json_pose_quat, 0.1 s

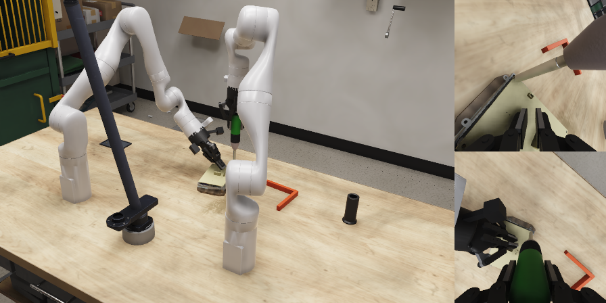R 493 -52 221, -1 1 -100, 60 -80 -2, 36. L 446 -15 64, 0 -74 -67, -50 -58 64, 13. Camera -912 -861 917, 77 46 -45, 52 -85 2
{"right": {"position": [0.493, -0.052, 0.221], "rotation": [0.008, -0.948, -0.317, 0.002], "gripper": 0.036}, "left": {"position": [0.446, -0.015, 0.064], "rotation": [0.392, 0.882, -0.237, 0.107], "gripper": 0.013}}

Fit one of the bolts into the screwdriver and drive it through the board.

{"right": {"position": [0.492, -0.052, 0.212], "rotation": [0.008, -0.948, -0.317, 0.003], "gripper": 0.026}, "left": {"position": [0.445, -0.015, 0.063], "rotation": [0.392, 0.882, -0.237, 0.106]}}
